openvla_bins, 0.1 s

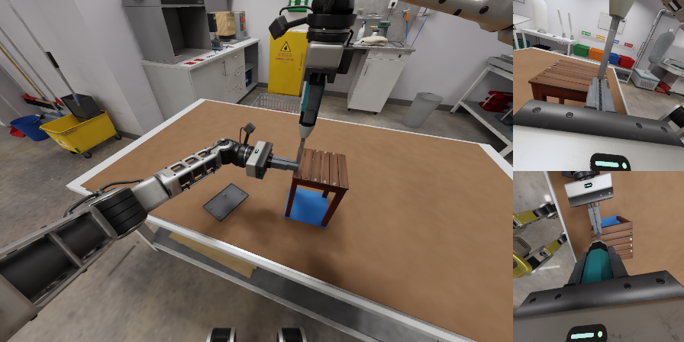R 111 -123 357, 0 72 70, 27 -67 69, 34. L 103 -15 466, 95 20 -22, -30 66 -69, 2. Base. Head 0 44. Camera 529, 0 -72 -70

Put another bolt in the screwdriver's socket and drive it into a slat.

128 128 128 128 128 128 3 128 128 128 128 128 128 0 128 128 128 128 128
